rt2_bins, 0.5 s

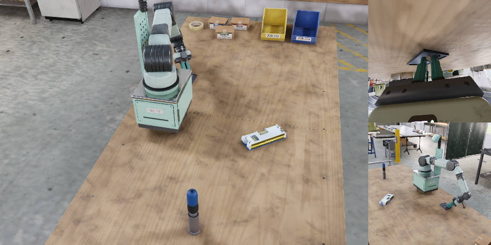R -15 419 24, 44 -56 -71, 78 62 0, 14. Camera 523 -1309 1183, -24 72 -65, 96 27 -5

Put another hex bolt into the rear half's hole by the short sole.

0 163 112 145 123 156 143 255
